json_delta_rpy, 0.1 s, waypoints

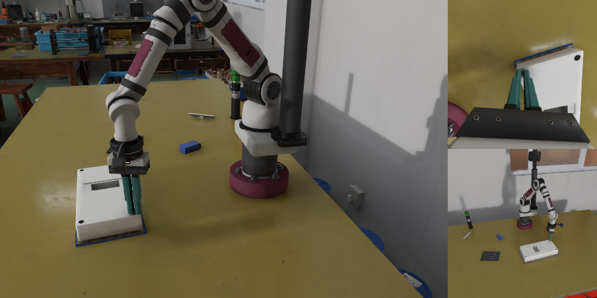R 349 152 823, 0 0 -100, 96 -29 0, 5. Camera 314 918 1303, -20 -89 -41, -97 22 0

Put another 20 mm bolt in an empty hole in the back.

{"arm": {"position": {"x": -0.1, "y": -0.2, "z": 0.7}, "rotation": {"roll": 0.3, "pitch": -0.2, "yaw": 0.0}, "grip": 0.17}}
